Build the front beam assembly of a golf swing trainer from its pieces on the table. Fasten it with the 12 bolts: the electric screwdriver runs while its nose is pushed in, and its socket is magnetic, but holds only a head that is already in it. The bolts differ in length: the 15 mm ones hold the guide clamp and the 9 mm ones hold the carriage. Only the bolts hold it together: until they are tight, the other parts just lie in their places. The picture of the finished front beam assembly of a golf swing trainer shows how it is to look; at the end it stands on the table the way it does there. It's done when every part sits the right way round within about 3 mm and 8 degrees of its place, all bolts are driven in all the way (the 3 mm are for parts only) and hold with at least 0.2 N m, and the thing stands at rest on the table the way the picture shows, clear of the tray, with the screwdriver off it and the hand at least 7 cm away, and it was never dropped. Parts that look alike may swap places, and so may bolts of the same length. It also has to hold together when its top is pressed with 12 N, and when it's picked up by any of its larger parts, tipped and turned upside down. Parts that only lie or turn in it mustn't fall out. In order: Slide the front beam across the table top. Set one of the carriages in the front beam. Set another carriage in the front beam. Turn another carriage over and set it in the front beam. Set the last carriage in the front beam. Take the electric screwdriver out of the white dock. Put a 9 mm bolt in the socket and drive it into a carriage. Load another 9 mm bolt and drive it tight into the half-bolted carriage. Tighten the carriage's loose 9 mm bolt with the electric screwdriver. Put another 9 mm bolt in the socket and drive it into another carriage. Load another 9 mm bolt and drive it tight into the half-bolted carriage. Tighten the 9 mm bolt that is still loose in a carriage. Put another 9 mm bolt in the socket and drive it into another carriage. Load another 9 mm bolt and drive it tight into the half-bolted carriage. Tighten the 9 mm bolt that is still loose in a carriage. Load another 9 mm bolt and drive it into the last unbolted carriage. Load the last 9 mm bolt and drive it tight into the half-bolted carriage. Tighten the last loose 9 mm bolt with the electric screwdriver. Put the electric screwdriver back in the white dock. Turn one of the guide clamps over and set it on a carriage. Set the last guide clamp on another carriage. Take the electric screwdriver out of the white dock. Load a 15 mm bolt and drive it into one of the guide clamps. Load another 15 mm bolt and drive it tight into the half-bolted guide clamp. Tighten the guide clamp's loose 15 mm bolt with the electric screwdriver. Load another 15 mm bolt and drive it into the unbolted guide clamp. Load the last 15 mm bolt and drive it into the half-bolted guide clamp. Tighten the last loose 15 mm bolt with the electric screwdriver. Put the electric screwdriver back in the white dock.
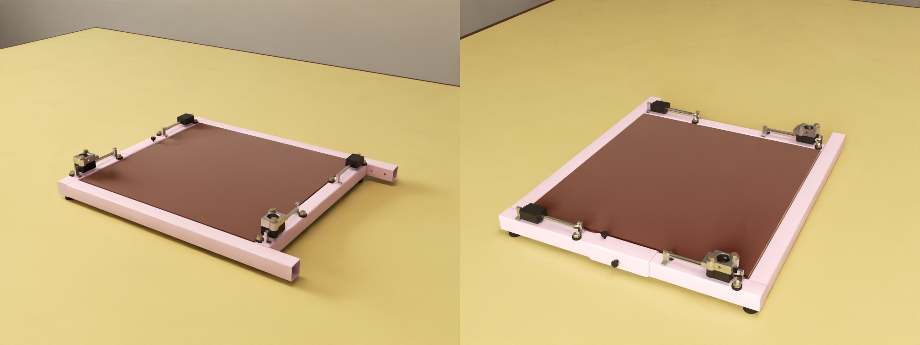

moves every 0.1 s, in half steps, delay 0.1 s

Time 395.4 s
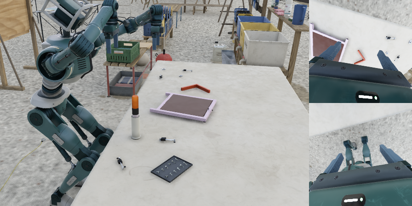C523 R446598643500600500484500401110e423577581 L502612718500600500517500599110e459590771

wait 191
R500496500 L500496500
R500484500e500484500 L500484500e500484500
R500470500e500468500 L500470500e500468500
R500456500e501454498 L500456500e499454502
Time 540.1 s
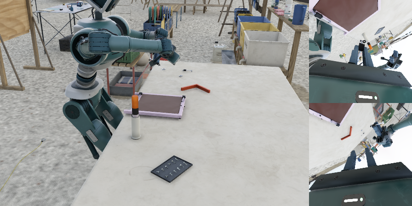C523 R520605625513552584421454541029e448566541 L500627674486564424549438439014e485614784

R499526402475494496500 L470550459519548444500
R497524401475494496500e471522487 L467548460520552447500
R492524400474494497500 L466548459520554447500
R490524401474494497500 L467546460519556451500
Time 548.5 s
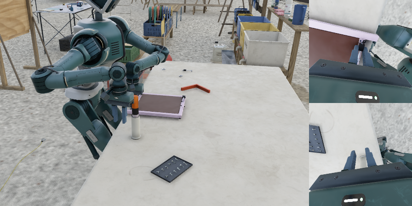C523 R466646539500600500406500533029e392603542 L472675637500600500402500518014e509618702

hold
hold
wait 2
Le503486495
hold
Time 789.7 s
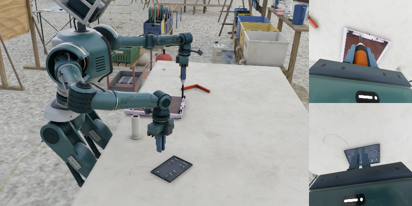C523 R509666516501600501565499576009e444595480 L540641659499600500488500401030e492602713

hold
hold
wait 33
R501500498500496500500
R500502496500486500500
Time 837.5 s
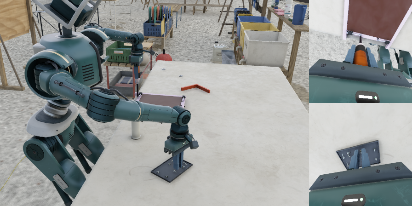C523 R524674498500600500432500427009e464593461 L476644670500600500483500401030e408587702

L499500497
L500502496
L502502496
L503500499
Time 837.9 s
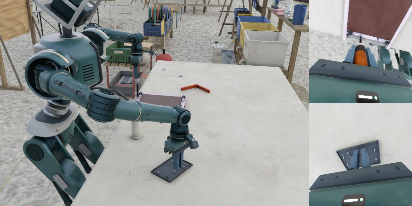C523 R524674498501600500432500427009e464593461 L476644669500600501483501401030e409587703

L504500502
L503502504
L501500503
hold
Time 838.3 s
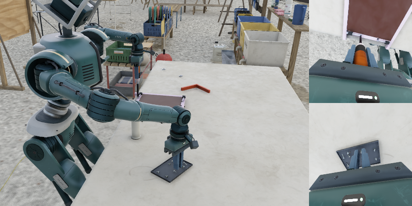C523 R524674498500600499432500427009e464593461 L476644670500600500483500401030e409587703

L498498499
hold
hold
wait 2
Le508396489
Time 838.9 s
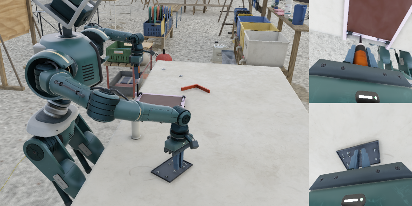C523 R524674498500600499432500427009e464593461 L476644670500600500483500401030e409587703

hold
L499500497
hold
L500502500
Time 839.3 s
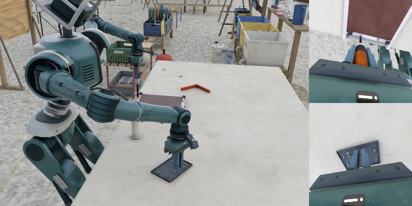C523 R524674498500600499432500427009e464593461 L476644670500600500483500401030e410574701

hold
hold
L500500500
L499502502
hold
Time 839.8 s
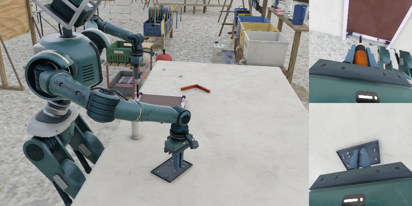C523 R524674498501600499432500427009e464593461 L476645670500600500483500401030e410574701

L497500501
L498500499
hold
L501500498
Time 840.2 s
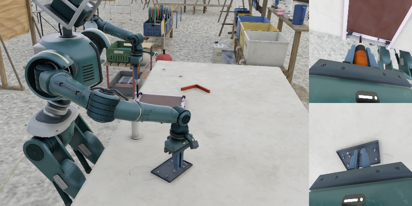C523 R524674498500600499432500427009e464593461 L476645670500600500483500401030e410574701

L501500498
L503502499
hold
L503500504
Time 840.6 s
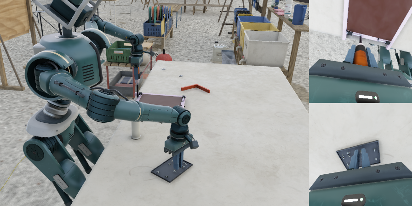C523 R524674498501600500432500427009e464593461 L476645670499600500483500401030e410574701

L501500503
L498502504
L497500501
L498500499
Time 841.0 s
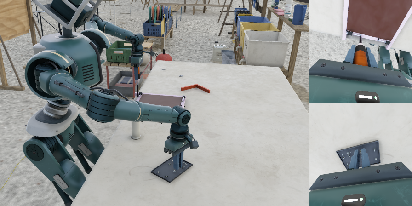C523 R524674498501600500432500427009e464593461 L476645670500600500483500401030e409573701

L501502498
L505502498
hold
hold
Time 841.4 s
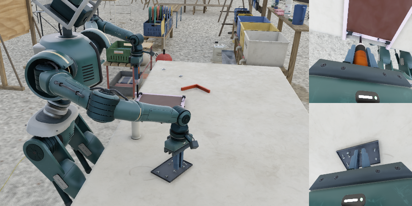C523 R524674498501600500432500427009e464593461 L476645670499600500483500401030e411574701

hold
hold
Le521404477
hold
L501502498
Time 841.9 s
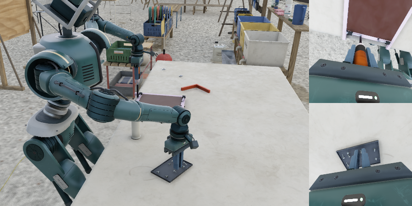C523 R524673498501600499432500427009e464592461 L476645670499600500484500401030e413563699

L497500501
hold
L497500501
hold
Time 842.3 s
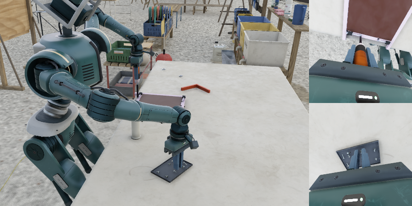C523 R524674498501600499432500427009e464592461 L476645670500600500483500401030e412561698

hold
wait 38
L500504500
L500508500
L499510502
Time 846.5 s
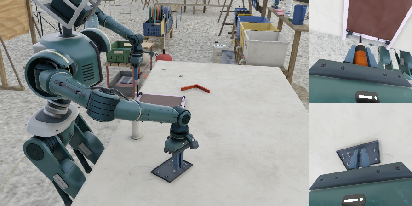C523 R524674498501600500432500427009e464592461 L476645670500600500483500401030e413561698

hold
hold
L500506500
hold
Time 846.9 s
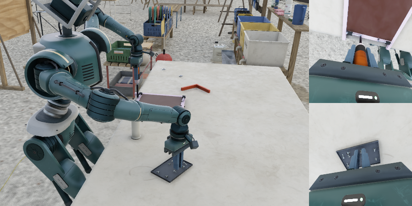C523 R524674498501600500432500427009e464592461 L476646670500600500483500401030e413561698

hold
hold
hold
hold
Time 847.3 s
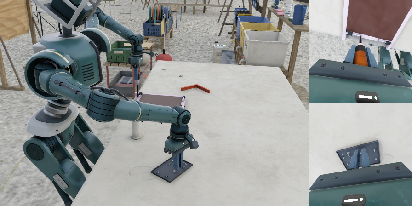C523 R524674498501600500432500427009e464592461 L476646670500600500483500401030e413561698

hold
L499502502
L499500502
L499500502
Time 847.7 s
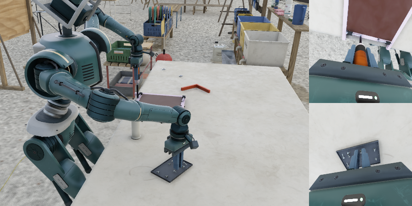C523 R524674498501600500432500427009e464592461 L476646670500600500483500401030e412561698

L500500500
hold
hold
hold
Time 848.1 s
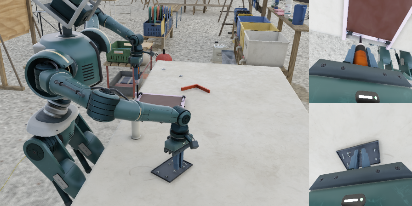C523 R524674498501600500432500427009e464592461 L476645670500600500483500401030e413561698

hold
hold
hold
hold
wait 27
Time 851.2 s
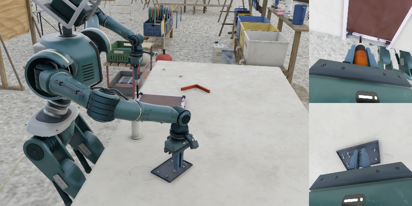C523 R524674498500600500432500427009e464592461 L476645670500600500483500401030e413561698

hold
hold
hold
hold
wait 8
